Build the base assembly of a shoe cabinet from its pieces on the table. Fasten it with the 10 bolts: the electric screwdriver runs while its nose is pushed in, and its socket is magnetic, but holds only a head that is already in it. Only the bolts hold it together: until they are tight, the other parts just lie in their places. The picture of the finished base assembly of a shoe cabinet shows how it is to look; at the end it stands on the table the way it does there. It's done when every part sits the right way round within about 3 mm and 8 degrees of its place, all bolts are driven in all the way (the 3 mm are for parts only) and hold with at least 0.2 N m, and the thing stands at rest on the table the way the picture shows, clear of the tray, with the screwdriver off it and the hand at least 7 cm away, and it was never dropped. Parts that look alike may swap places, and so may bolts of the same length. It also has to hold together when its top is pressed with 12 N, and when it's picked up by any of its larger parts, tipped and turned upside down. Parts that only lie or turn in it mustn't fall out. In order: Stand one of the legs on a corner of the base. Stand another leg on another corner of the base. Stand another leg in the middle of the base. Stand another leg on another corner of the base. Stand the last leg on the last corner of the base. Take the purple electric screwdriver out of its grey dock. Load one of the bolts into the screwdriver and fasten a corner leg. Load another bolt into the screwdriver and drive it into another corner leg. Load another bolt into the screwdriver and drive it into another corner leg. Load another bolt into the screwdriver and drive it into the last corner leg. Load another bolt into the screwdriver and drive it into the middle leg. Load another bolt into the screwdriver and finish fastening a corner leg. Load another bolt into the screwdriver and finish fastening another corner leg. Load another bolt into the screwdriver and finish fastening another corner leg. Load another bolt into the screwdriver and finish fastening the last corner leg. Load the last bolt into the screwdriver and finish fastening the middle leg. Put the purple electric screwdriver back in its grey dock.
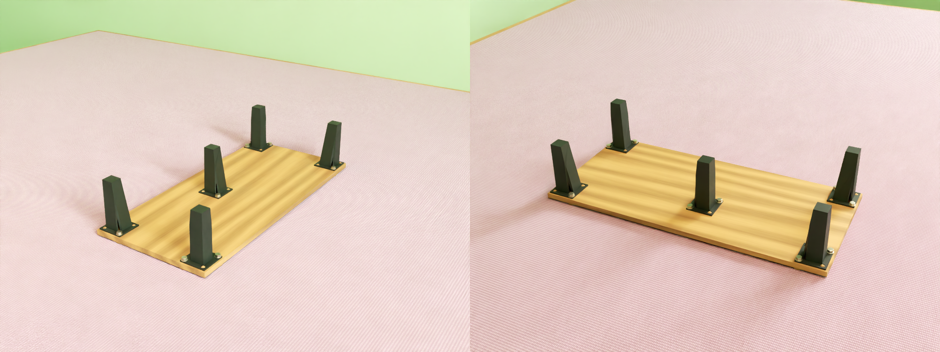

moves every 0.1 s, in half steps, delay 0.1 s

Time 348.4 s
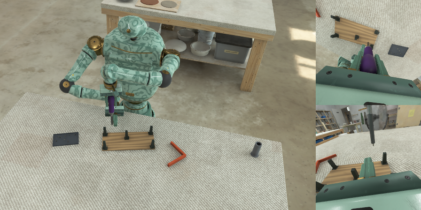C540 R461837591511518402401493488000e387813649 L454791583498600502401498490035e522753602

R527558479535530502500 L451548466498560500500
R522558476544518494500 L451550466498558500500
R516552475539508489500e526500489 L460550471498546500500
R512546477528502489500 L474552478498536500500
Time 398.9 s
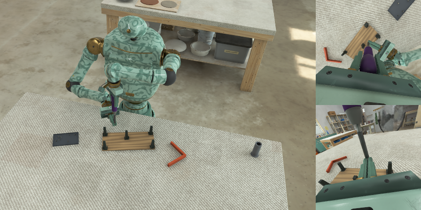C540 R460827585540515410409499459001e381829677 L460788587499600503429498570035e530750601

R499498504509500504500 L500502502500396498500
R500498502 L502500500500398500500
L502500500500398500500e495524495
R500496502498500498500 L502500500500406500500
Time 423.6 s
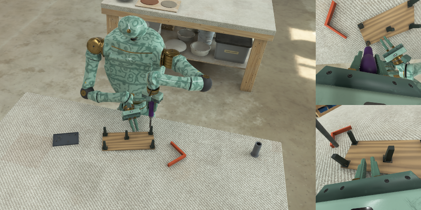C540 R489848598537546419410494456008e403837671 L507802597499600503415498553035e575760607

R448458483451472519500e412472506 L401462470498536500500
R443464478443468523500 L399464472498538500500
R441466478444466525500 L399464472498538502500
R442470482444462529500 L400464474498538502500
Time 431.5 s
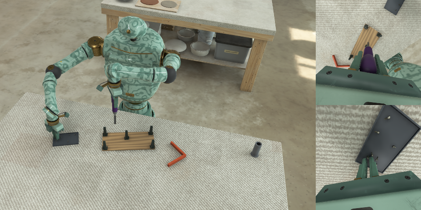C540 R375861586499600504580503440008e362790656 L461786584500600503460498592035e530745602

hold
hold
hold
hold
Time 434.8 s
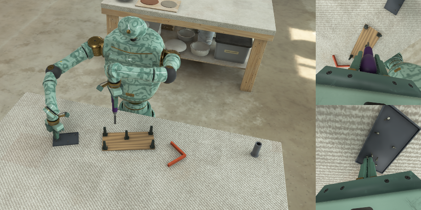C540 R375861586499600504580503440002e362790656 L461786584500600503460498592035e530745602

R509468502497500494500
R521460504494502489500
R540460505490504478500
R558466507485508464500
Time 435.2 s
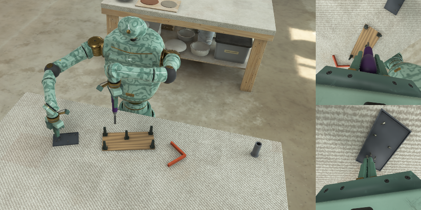C540 R379854587505600500580496440002e358788659 L461786584500600503460498592035e530745602

R577474508483512450500e478506543
R587480508481516442500
R591478507481518441500
R591476509483520440500
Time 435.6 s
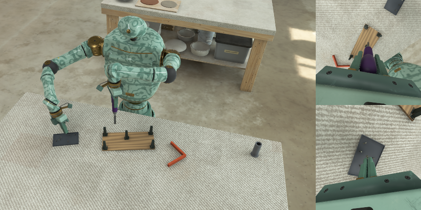C540 R395848588539591486565461435002e354791669 L461786584500600503460498592035e530745602

R589474508487524439500
R589476508490526437500
R587476510492530436500
R582476513496532438500
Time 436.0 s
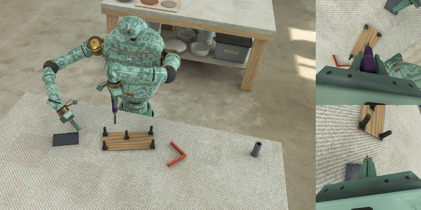C540 R414843589570564469530434431002e353798678 L461786584500600503460498592035e530745602

R578474512501534439500
R576474512503536440500
R574474513507538440500
R572474513511540439500
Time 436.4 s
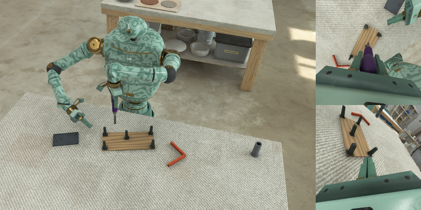C540 R430837591580531449481433429002e356808687 L461786584500600503460498592035e530745602

R567478512514542443500
R567482510518544444500
R563484511521546447500
R561484511523546449500e557558512
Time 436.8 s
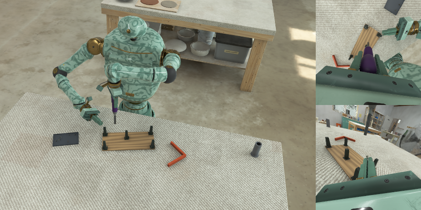C540 R442832593571508430441454434002e362817691 L461786584500600503460498592035e530745602

R556486508524542455500
R551488499521538461500
R544490484517528472500
R536488473511516482500
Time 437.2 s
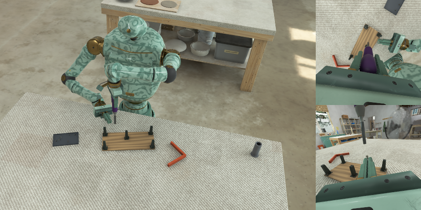C540 R453830594548501412413489452002e375829692 L461786584500600503460498592035e530745602

R526488467505508493500
R516490468
R510494480500500500500
R506496489
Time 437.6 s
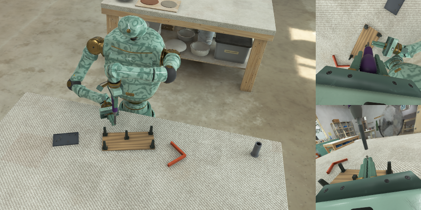C540 R459828586540502409409499460002e383833684 L461786584500600503460498592035e530745602

hold
hold
hold
hold
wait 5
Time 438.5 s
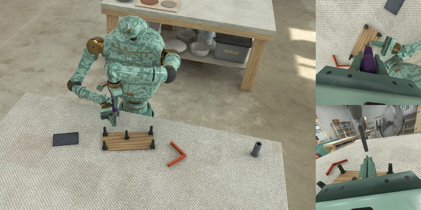C540 R460827585541502409409499459002e384833683 L461786584500600503460498592035e530745602

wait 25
L501498504
L498498509
L496500513
L497500515
L498502513
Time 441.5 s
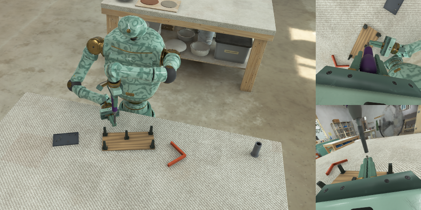C540 R460827585541502409409499459002e384833683 L460786585500600503460498592035e530745602

L499502506
L498502502
L500502502
L500502502
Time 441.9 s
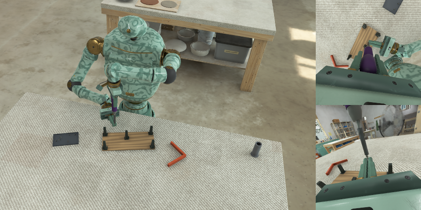C540 R460827585541502409409499459002e384833683 L460788586500600503460498592035e530746602

L501502504
L499500506
L499500506
hold
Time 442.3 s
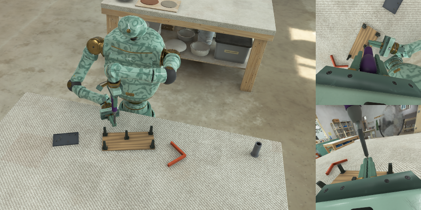C540 R460828585541502409409499459002e384833683 L460788587500600503460498592035e530747602

L501498506
hold
L496500503
R500496500502500500500 L496500501
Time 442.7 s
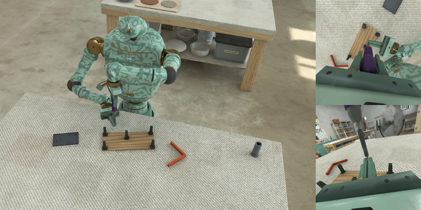C540 R460827585541502409409499459002e384833683 L460788587500600502460498592035e530747602

R500496502507500503500 L498500500
R498496502511500506500 L502500502500482502500
R498496502513500506500 L504500501500446502500
R498498502515500505500 L502500502500418500500
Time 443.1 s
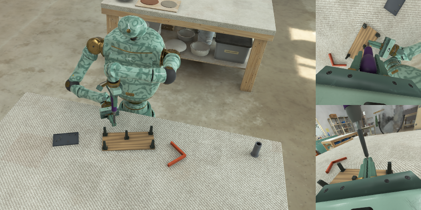C540 R459828585540511409409499459002e380830679 L460788587499600502444498583035e530747602

R499498504516500507500 L500500502502404500500e493522495
R499498504513500506500 L500500502500400500500
L500498502502396500500
L500498502500396500500
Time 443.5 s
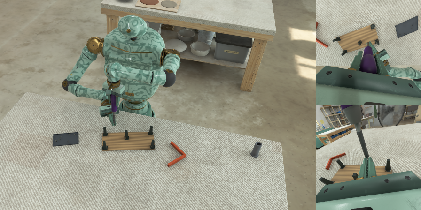C540 R459828586540521411409499459001e378826674 L460788587498600502403498524035e529751601

L500498502500398500500
L500498502500416500500
L500498502500456500500
L500498502500488500500
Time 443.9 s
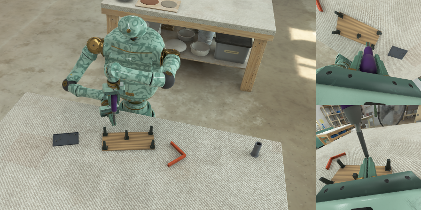C540 R459828586540521411409500459001e378826674 L459789587498600500406498467035e528754600

hold
hold
hold
hold
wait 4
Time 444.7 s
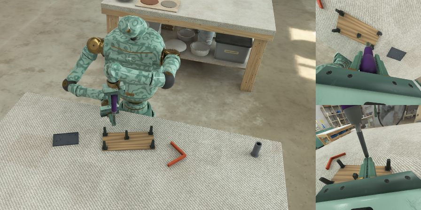C540 R459828586540521411409500459001e378826674 L459789587498600500406498467035e528754600

hold
hold
hold
hold
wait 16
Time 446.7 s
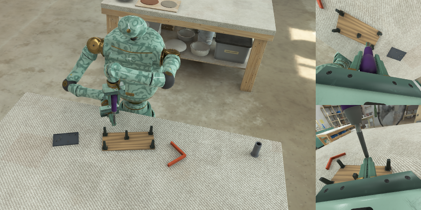C540 R459828586540521411409500459001e378826674 L459789587498600500406498467035e528754600

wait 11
R500500500500500500514
R500500500500500500508
hold
R500498502
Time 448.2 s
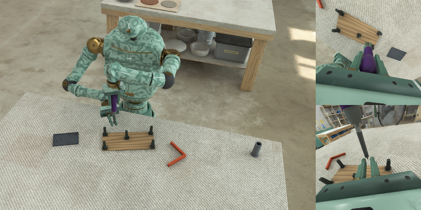C540 R459828586540521411409500459007e378826674 L459789587498600500406498467035e528754600

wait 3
R499498504
R498498511
R499500518502500502500 L500494502
R505504526 L500490502
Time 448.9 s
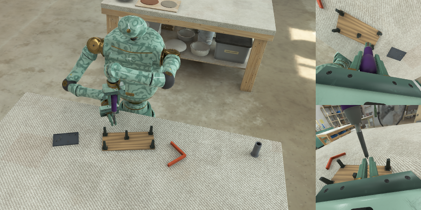C540 R459828587540521411409500459008e378826675 L459789587498600500406498467035e528754600

R520514531507500505500 L495490507500500502500
R539526533514500508492 L488498514501500504500
R560542527520500508500 L480514526501502504500
R575558523524502510500 L474532537501502504500e483540497
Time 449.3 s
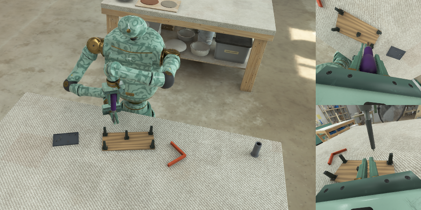C540 R465832593539529413409499459000e383830674 L458788589496600501406496467035e527755600

R579566520524500510500 L468548547500504502500
R573570519524498510500 L467560551500506500500
R556566514520500507500 L472562544499506496500
R542562508513500506500e541512492 L478562533499504496500
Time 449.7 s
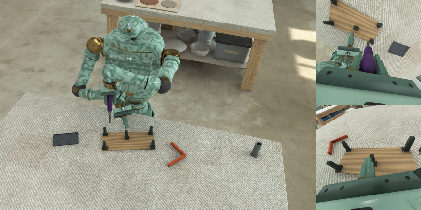C540 R479845597536545418409500459000e395834670 L452798597495600501405496470035e523763600

R525548501507498503500 L487558517499502496500
R512534498504498501500 L493556505
R504520499502500500500 L496546499
R502512500 L498538498
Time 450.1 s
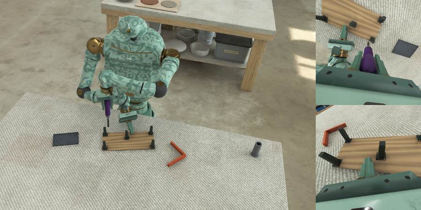C540 R485856597536551422409500459000e402836670 L448813601498600501404498471035e519773601

R500508500 L500526498
R498510498 L500516500
L500506500
R498510500 L500500500
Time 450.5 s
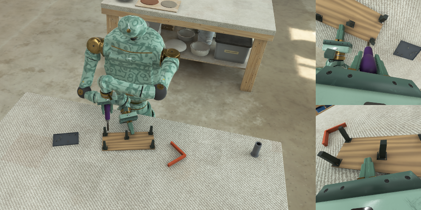C540 R485856597536550421409500459000e402836670 L448818601498600500404498471035e520775601

hold
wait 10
L498498498
L495502497
L495504495
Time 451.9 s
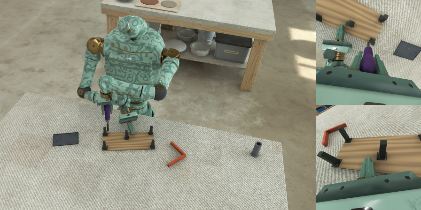C540 R485856597536550421409500459000e402836670 L447819601498600500404498471035e519776602

L495502497
L498500498
L500502498
hold
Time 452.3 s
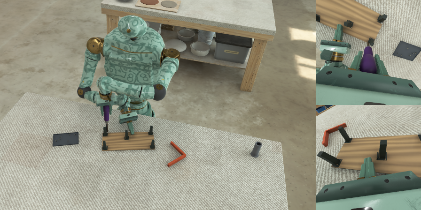C540 R485856597536550421409500459000e402836670 L447820600498600500404498471035e518776602

L500502500
L500502500
L500502500
L500500500
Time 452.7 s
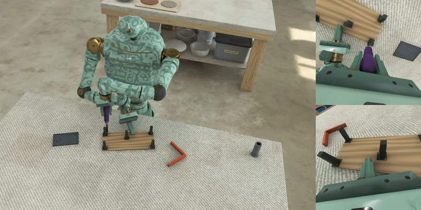C540 R485856597536550421409500459000e402836670 L447821600498600500404498471035e518777602

hold
hold
L500498500
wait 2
L500500500
L500502500
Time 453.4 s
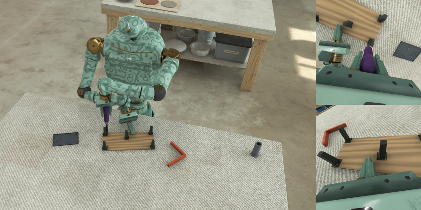C540 R485856597536550421409500459000e402836670 L447821600498600500404498471035e518777602

L500504500
L500504500
L500508500
L500510500
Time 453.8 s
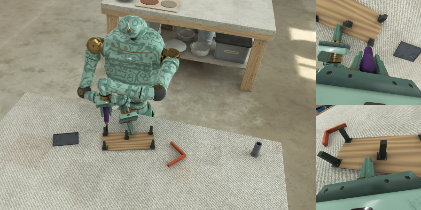C540 R486856597536550421409500459000e402836670 L447822600498600500404498471035e518777602

Le502500500
L500508500
L500508502
hold
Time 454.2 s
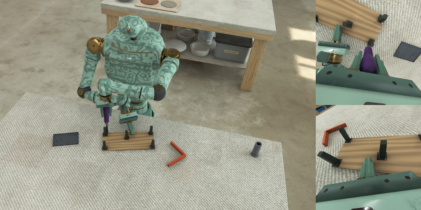C540 R486856597536550421409500459000e402836670 L447822600498600500404498471035e518777602

L500508500
hold
hold
L500508502
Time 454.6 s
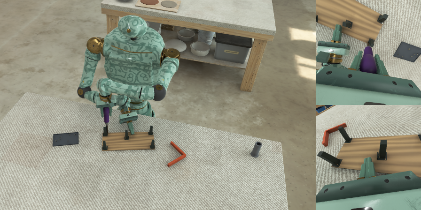C540 R486856597536550421409500459000e402836670 L447822600498600500404498471035e518777602

hold
hold
hold
L500508500
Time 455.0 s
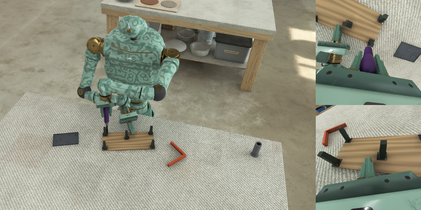C540 R486856597536550421409500459000e402836670 L447823600498600500404498471035e518777602

L502508500
hold
hold
hold
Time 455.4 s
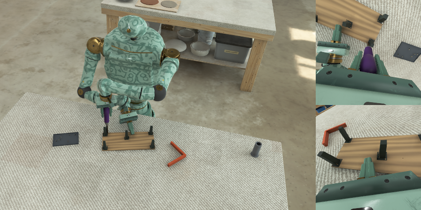C540 R486856597536550421409500459000e402836670 L447823600498600500404498471035e519777602

L500508502
hold
hold
L500508500
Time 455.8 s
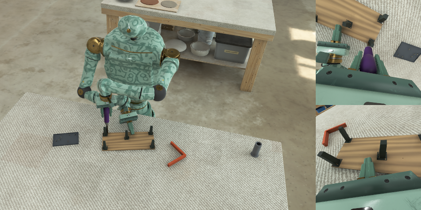C540 R486856597536550421409500459000e402836670 L447823600498600500404498471035e519777602

hold
L500508502
hold
L502508500
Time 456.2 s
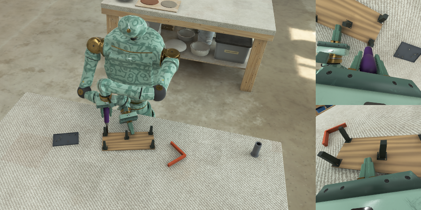C540 R486856597536550421409500459000e402836670 L447823600498600500404498471035e519777602

hold
hold
hold
hold
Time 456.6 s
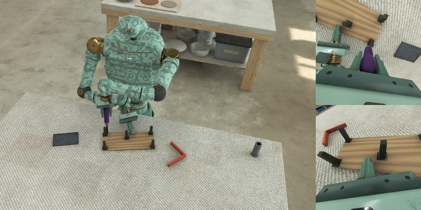C540 R486856597536550421409500459000e402836670 L447823600498600500404498470035e519778602

hold
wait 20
L500506502
L500504502
L500498502
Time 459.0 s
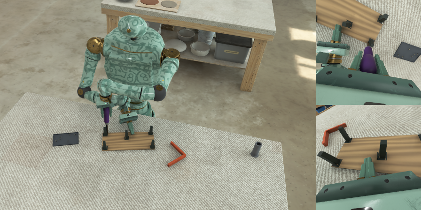C540 R486856597536550421409500459000e402836670 L447823600498600500404498471035e519777602

L500492500
L500482500
L502466502
R496504503 L503450504
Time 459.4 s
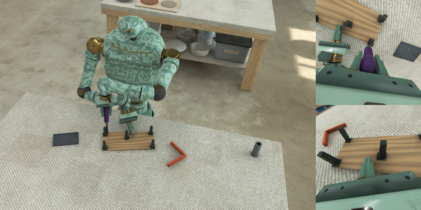C540 R485856597536550421409500459000e402836670 L447819600498600500404498472035e519775602

R497498505 L505444503500502500500
R493482507 L506440499502512500500
R488462510502500502514 L511440494500524500500
R474452511507502503509 L517444485500540498500
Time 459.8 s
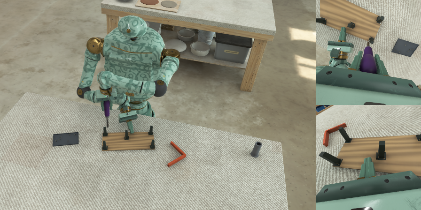C540 R484853598535551422409500459010e400835670 L448807600498600501402498480035e520766601

R457454510513506506500 L520450478500554498500
R436458504520506507500e455466468 L521456472500566500500
R419464501524506508500 L523460471500574500500
R413470500526504509500 L523464471500572498500
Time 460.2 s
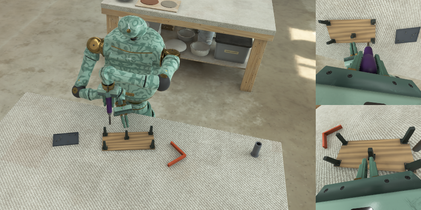C540 R473845599531560427408501462008e395831666 L452799595499600502402499520035e523758601

R414472500528502507500e464484505 L522466476500566500500
R412474496530502507500e517536546 L522466474500566500500
R410482497531500504500e551558556 L521464472502568500500
R404488498533500502500e551542535 L521464472500568500500
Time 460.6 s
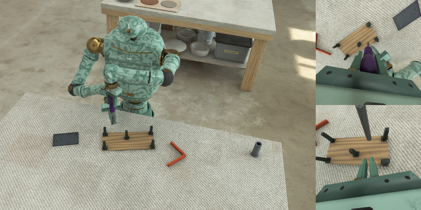C540 R455839599527576441407504464008e389829667 L457792589500600502425499566035e527750601

R402490496533500500500e530516507 L518470476500560502500
R400492496534500498500e508496490 L515478483500546502500
R397496495536502495500 L510484490500530500500
R397498493533508494500 L505490495500516500500
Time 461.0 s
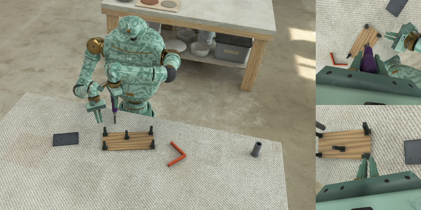C540 R431838598530588464408517466008e394833670 L461786584500600502458498591035e530744603

R396500489533512492500
R398506487531518492500
R401512484529526494500 L500498502
R403518484529536501500
